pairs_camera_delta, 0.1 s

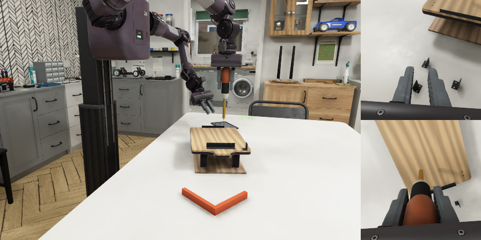R 172 -128 990, -1 97 24, -96 -8 28, 35. L 150 -46 1304, 38 74 -55, -92 23 -33, 20. Base. Camera 395, 1 -97 -25

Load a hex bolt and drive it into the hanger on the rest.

R: position x=+7 y=+13 z=-40 rotation rx=+0.0 ry=-3.8 rz=-1.2 grip=-34 | L: position x=+14 y=-2 z=+22 rotation rx=+8.2 ry=+1.9 rz=+2.0 | base forward=+0 left=+0 turn_left=+0.0
